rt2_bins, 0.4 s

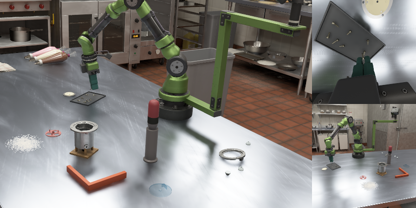R 203 -326 51, -17 4 -99, -21 -98 0, 6. Camera 1037 1230 657, -57 -74 -36, -81 59 6

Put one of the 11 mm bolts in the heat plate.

0 127 116 132 134 152 35 254
